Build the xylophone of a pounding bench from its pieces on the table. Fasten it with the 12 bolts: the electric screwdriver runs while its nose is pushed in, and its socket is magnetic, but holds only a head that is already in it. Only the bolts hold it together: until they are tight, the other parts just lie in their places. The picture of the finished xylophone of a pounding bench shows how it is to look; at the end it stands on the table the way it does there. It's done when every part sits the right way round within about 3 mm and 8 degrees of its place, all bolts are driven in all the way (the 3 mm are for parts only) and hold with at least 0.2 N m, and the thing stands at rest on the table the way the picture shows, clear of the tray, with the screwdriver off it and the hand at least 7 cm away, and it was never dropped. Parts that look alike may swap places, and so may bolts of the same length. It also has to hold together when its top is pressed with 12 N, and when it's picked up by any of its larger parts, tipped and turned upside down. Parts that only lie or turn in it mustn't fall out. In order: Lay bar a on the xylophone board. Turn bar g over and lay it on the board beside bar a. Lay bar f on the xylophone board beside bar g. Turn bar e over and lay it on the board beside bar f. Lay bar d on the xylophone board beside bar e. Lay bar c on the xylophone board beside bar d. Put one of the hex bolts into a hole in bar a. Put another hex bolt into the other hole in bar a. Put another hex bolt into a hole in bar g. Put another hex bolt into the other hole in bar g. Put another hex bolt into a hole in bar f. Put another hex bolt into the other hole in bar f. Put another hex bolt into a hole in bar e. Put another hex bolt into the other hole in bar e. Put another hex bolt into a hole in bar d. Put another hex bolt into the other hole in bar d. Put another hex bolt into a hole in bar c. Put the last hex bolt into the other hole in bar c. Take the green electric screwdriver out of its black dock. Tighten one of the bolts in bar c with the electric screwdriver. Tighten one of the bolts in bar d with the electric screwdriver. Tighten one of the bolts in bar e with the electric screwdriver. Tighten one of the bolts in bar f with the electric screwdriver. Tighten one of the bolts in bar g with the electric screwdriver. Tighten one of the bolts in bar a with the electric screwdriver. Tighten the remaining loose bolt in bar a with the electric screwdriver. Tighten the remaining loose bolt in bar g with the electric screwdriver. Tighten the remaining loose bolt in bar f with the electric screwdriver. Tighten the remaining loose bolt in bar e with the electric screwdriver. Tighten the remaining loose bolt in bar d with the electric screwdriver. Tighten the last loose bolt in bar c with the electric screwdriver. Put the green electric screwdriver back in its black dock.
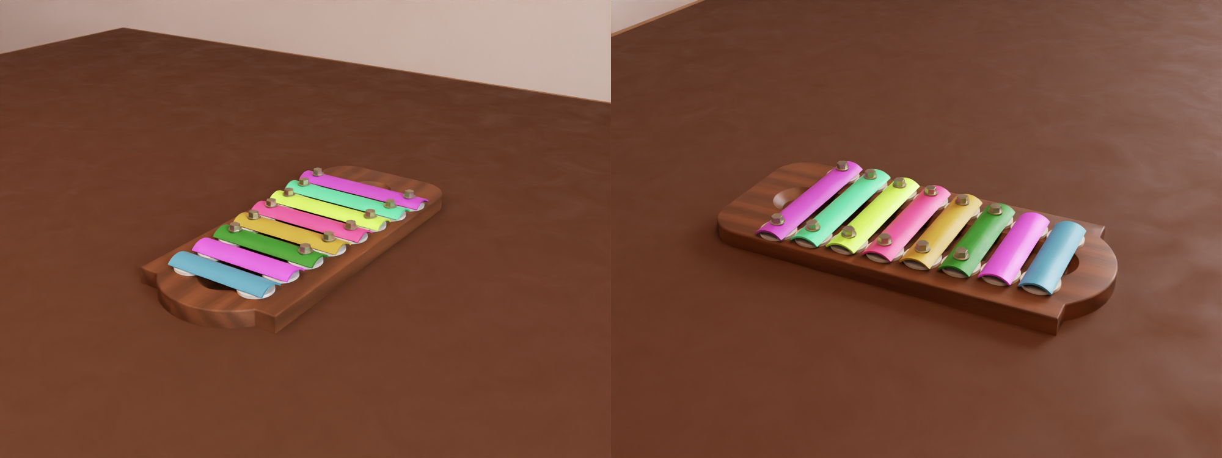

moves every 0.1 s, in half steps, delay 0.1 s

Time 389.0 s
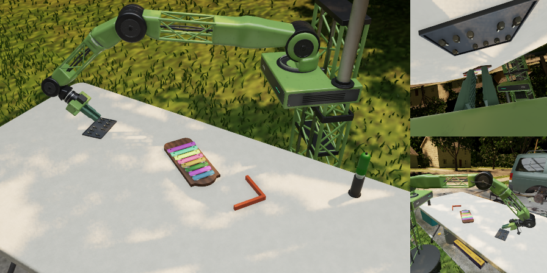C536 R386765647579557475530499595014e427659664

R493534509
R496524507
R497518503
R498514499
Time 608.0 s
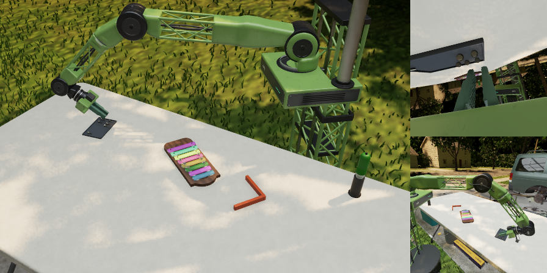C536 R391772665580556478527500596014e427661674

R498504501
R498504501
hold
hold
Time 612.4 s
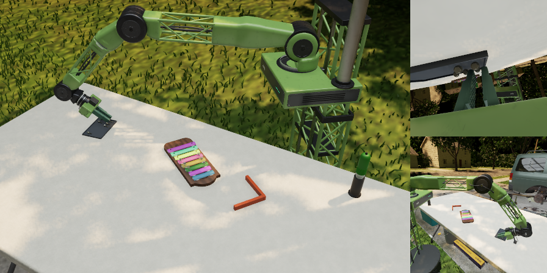C536 R394777665580557481523500597014e427661673

hold
hold
hold
hold
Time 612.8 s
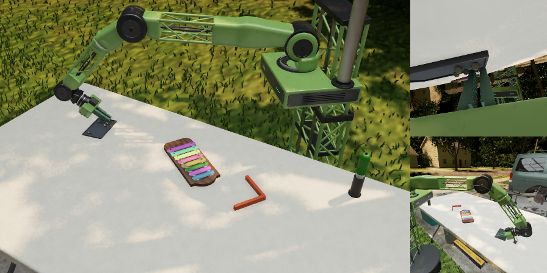C536 R394777664580556481523500597008e427661672

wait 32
R502494501499498502500
R506478500
R509462496501494504500
R512458493503484511500
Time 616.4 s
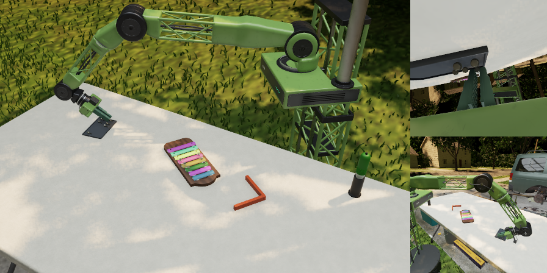C536 R395774664580557482521500598008e427655671

R522460487504476516500
R533464484503470518500
R542474483502466517500
R544484477500464515500
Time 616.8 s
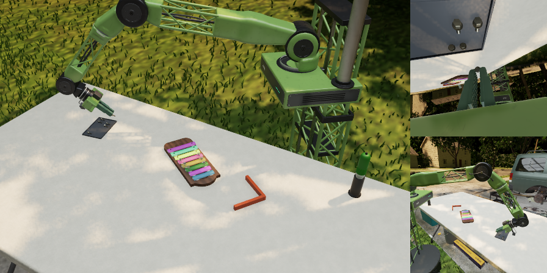C536 R400767662575565496506500600008e430639665

R544490475501464513500
R543494472499464510500
R542496474497466510500
R542498476497466510500
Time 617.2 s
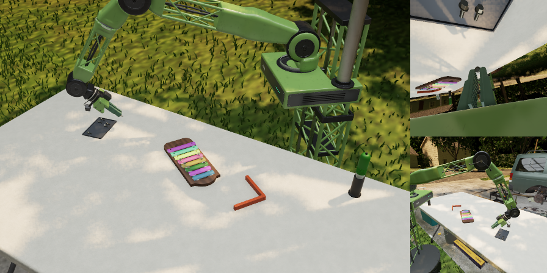C536 R411764656566573517475499597008e436621649

R539498478496464507500
R539502478494464507500
R539504478494464507500
R542502476492464506500
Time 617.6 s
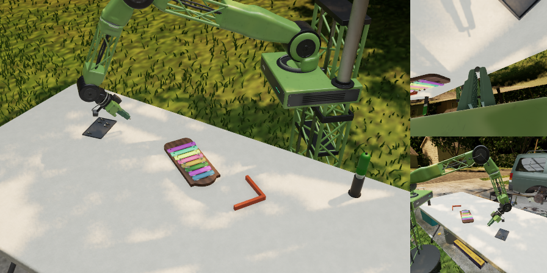C536 R420765651555578531450501587008e440612638

R538500475492464506500
R535500479491466504500
R535500479489466503500
R537500477489466503500
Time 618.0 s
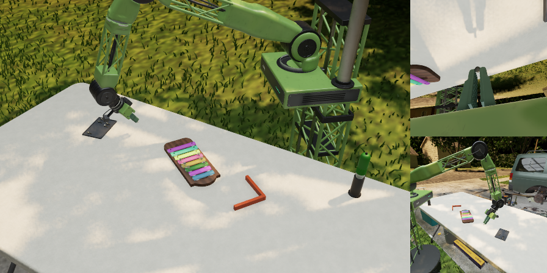C536 R427765647543582538431503572008e444606631

R540498476489466501500
R540500476489466501500
R540500476487466503500
R540500476485466500500
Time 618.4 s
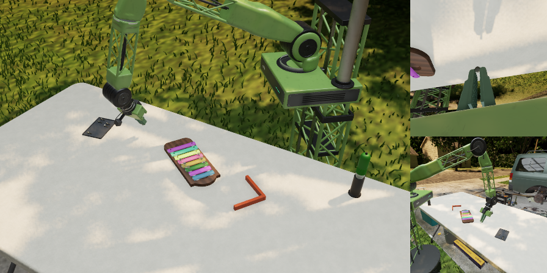C536 R436765641529586541412507547008e451598622

R538500475484466500500
R539500473484468500500
R540502474484468498500
R541504472484468498500
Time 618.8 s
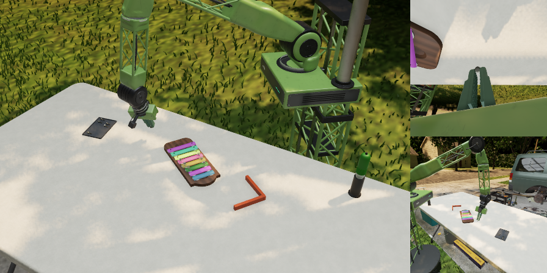C536 R444766635519591537403511522008e455593617

R541500472482468499500
R543496472480468499500
R543498472480470497500
R543502472480470497500
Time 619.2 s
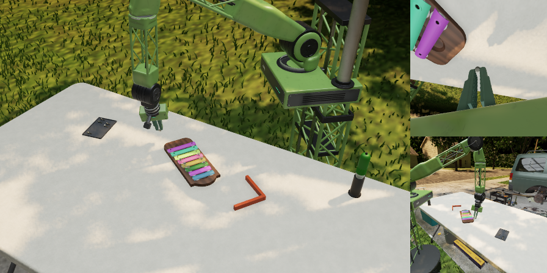C536 R453766628512595528401514495008e459589614

R540500474478470496500
R540500474476472496500
R543502472476472496500
R545502471476472496500
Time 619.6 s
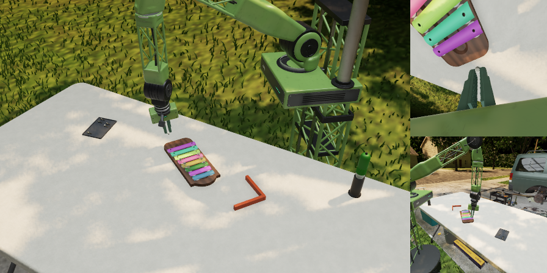C536 R462766621510599514405513471008e460587614

R545502471474474495500
R547502474474474495500
R549502474473476493500
R552504471473476493500
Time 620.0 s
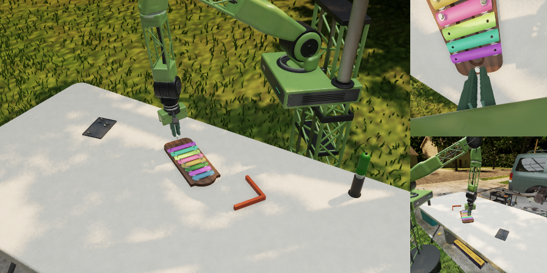C536 R471766615511599500413509452008e460586614

R552508471473476493500
R548510470473478493500
R542512476475482493500
R536512483479486492500
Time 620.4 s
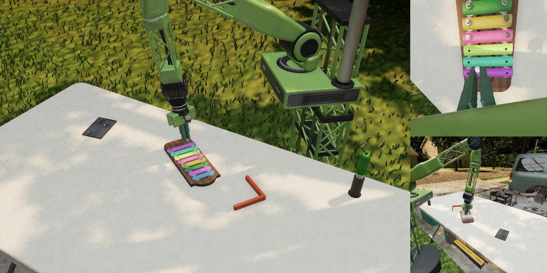C536 R483768607518596480425501434008e456592615

R528510487485492494500
R520508489
R513510491
R508508492
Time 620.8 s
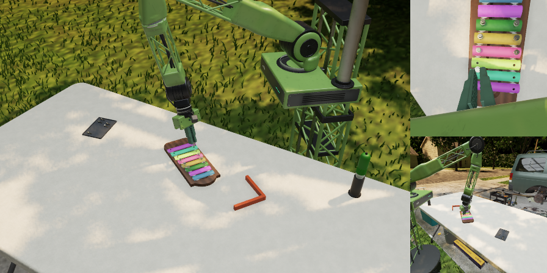C536 R489770604522594473428497431008e454596614

R505506495
R505504497
R503504497
hold
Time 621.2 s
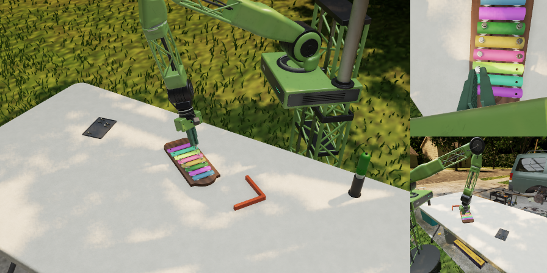C536 R490771603522594473428497431008e454597612

hold
R500500500
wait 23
R500504500
R499506502
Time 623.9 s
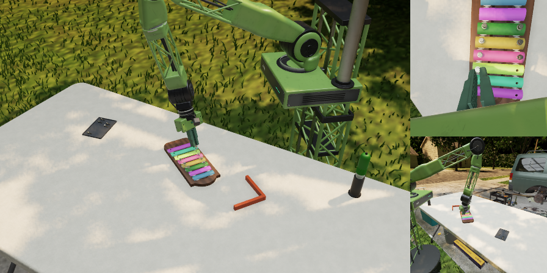C536 R490771602522594473428497431008e454598612

R499508502500498500500
R499508502
R500508500
R499506502
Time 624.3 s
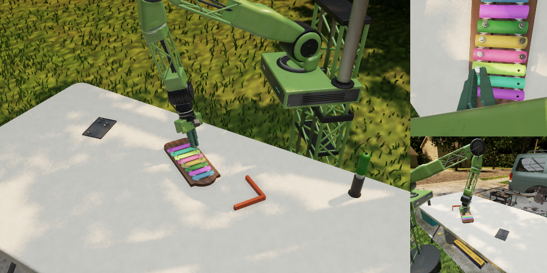C536 R490773603522594473429497430008e453600612

R499504502
R499502502
R498502499
hold
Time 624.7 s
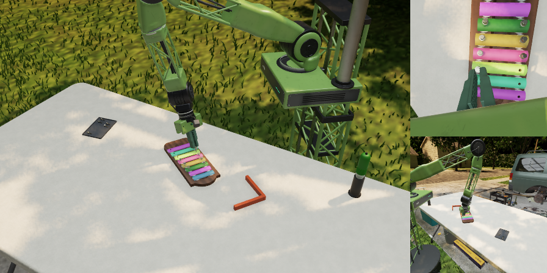C536 R490774603522594473429497430008e453600612

R499500498
R501500498
R502502499
hold
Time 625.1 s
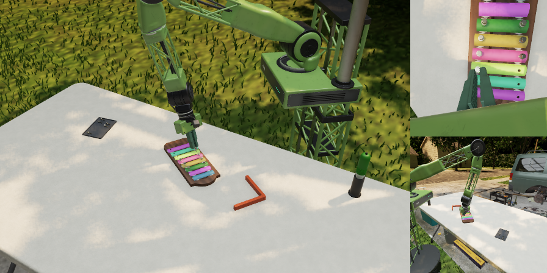C536 R490774603522594473429497430008e453600612

R502502501
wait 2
R498502499
R500502500
R502504501
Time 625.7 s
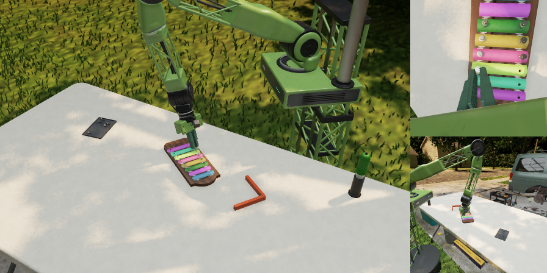C536 R490774603523594473429497430008e453601612

hold
hold
R501508498
R501510498
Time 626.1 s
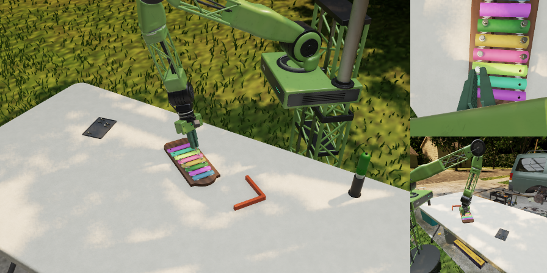C536 R490774603522594473429497430008e453601612

R501512498
R500500500
hold
hold
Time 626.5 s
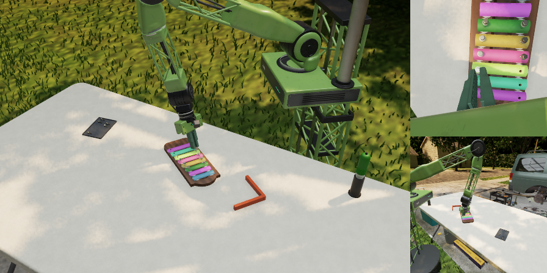C536 R490774603523594473429497430008e453601612

hold
hold
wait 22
R501500498
R499502496
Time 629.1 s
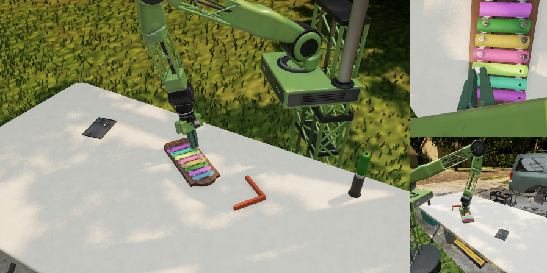C536 R490774603522594473429497430008e453601612

R498502499
R498502501
R499500502
R502500501
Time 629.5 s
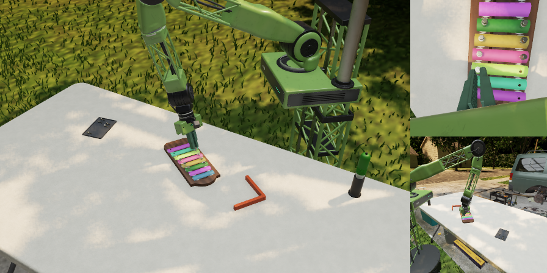C536 R490775602522594473429497430008e452601612

R502500499
R501500496
R499500496
R496498499
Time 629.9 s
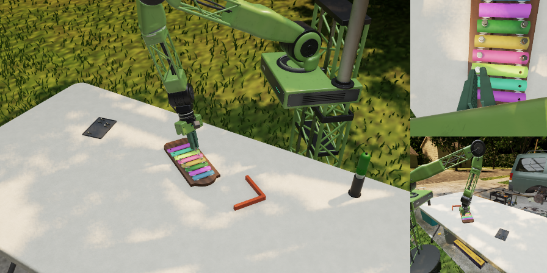C536 R490775602522594474429497430008e453601611

hold
R498502501
R499502504
R501502504
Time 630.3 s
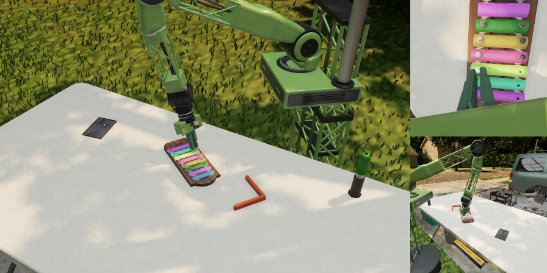C536 R489775602522594473429497430008e453601612

hold
R502502499
R502502499
R502504499
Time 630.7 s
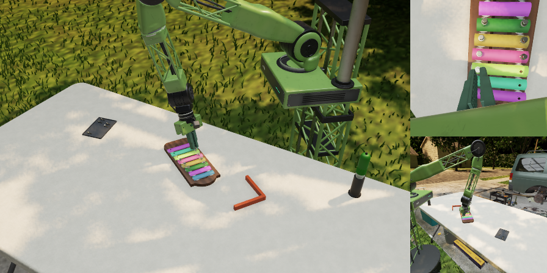C536 R490775602522594473429497430008e452602611

hold
R502504501
R502506501
R501506498
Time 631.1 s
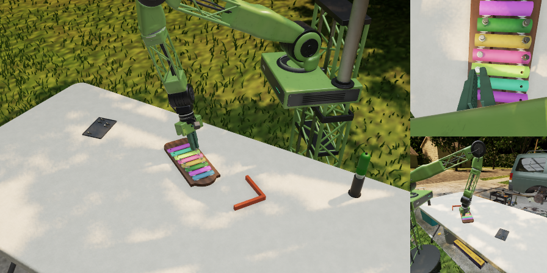C536 R490776602522594473429497430008e452603611

R500504500
hold
hold
hold
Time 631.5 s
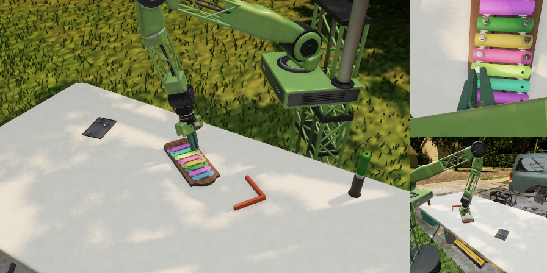C536 R491776603523594473429497430008e452603611

hold
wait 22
R499502498500500500514
R499502498500500500506
hold
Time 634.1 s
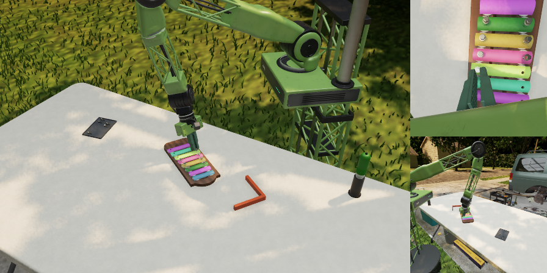C536 R490776602523594474429498430014e452603611

R500502500
hold
hold
hold
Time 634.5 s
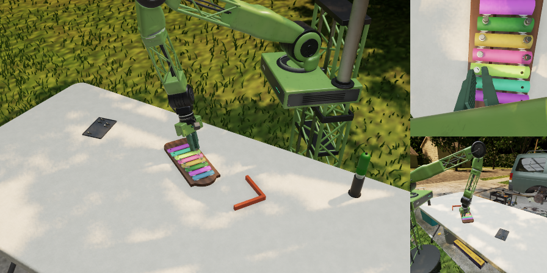C536 R490776602523594473429497430014e452603611

hold
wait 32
R498494499502502501500
R493480502504502501500
R484470506509506505500
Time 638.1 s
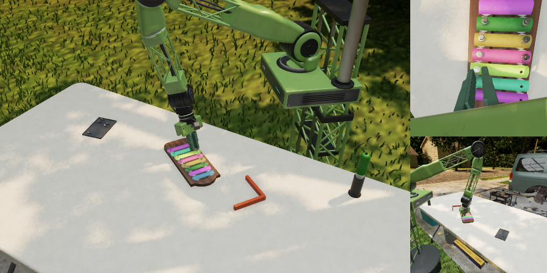C536 R490774603522594475428498430014e453601611

R471468508517512507500
R459474512523516506500
R452482518527520507500
R445490520529524508500
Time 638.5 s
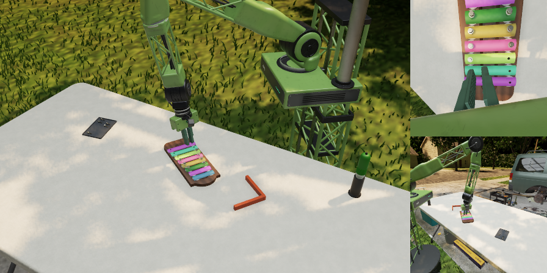C536 R481769606515598488420505440014e459591609

R441494517527526507500
R441498517527526507500
R445500518525526507500
R448500517524528504500
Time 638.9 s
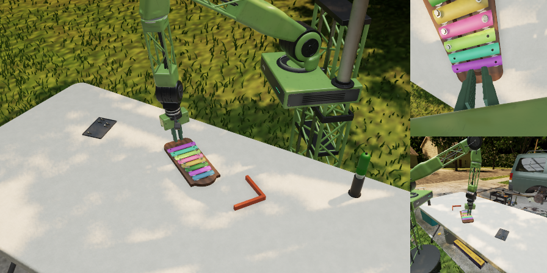C536 R469768611510599505409511459014e462588607

R448498517524528504500
R448496515524528504500
R450496515522530504500
R450498517521532506500
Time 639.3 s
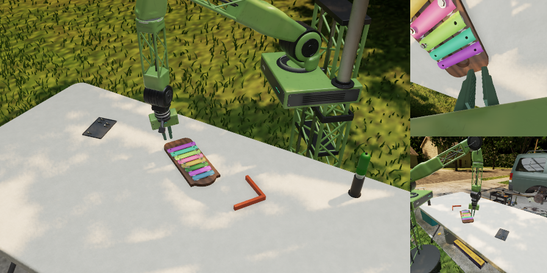C536 R458768615510598520402513483014e461589607

R448498517519532505500
R448498517520532503500
R448500517518532503500
R450500515518532503500
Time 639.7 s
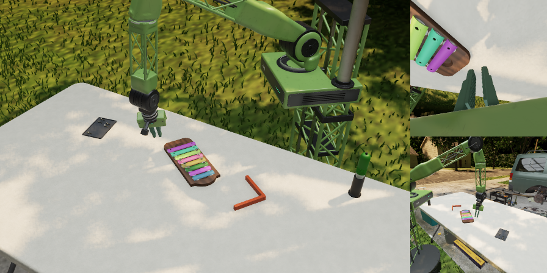C536 R447767619514594531401512509014e459593608

R451500513516532502500
R451500513516534502500
R452498516514534502500
R453498518514534502500
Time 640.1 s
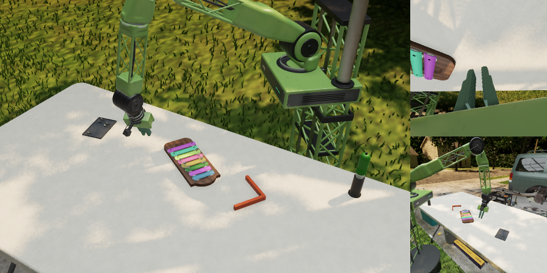C536 R436767623522590537407508536014e455598611

R453498518515534500500
R454502516513534499500
R454502516511536499500
R452500516511536499500
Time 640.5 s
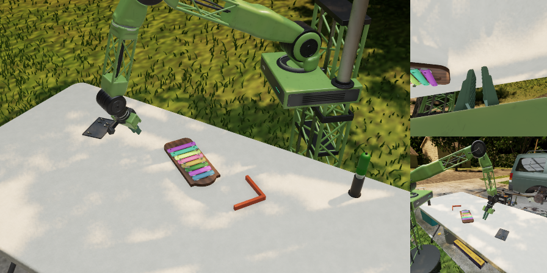C536 R426766627533586538420504561014e449604617

R453500514511534499500
R453500512509534498500
R453498514509536496500
R453500514507536496500
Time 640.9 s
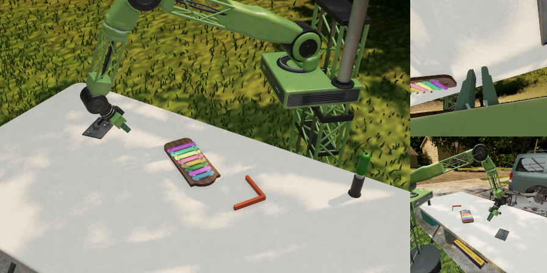C536 R417766630543583535437500578014e445610621

R451500511507536496500
R451498513506536493500
R450502515504536493500
R450504515504536493500
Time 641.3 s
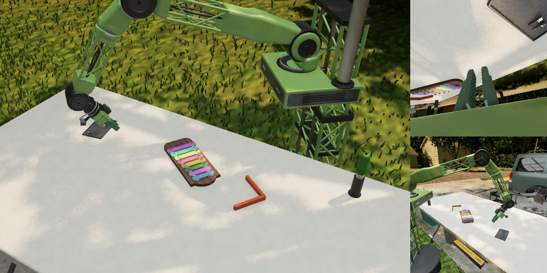C536 R405765633557579523464498593014e438622632

R453502514505536491500
R451502513503536490500
R444500516501536490500
R442500515501536490500
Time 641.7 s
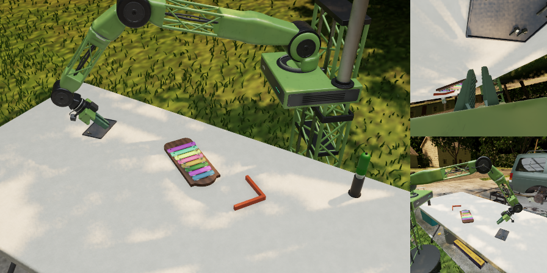C536 R394765636567574508491497600014e432636642

R440502515499534487500
R439504516497534487500
R441514517495532488500
R446520514495528488500
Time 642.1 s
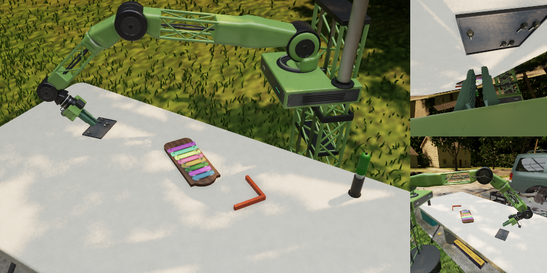C536 R382765639572568491514498599014e429649650

R454524510494522490500
R465526507495514495500
R476522506
R484520504
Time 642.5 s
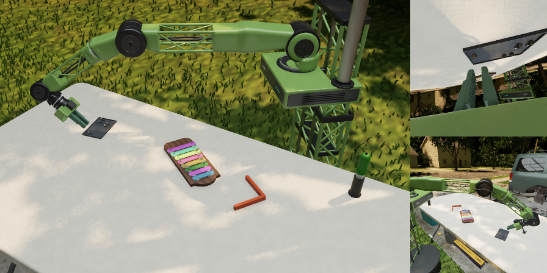C536 R373771642574564479528500596014e426674659

R491516502
R496510501
R496506501
R496506501
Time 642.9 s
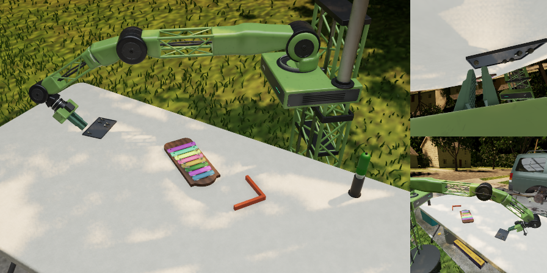C536 R371773642574564479528500596014e426679659

R498504499
R499502498
hold
hold
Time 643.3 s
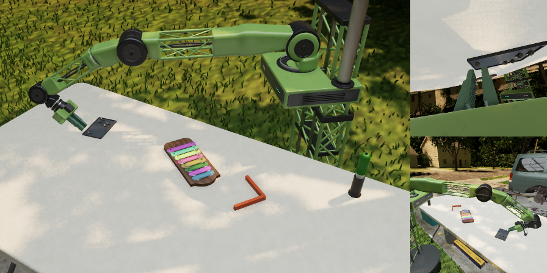C536 R370774642574564479528500596014e426681659

hold
hold
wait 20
R507502498
R516504496500498500500
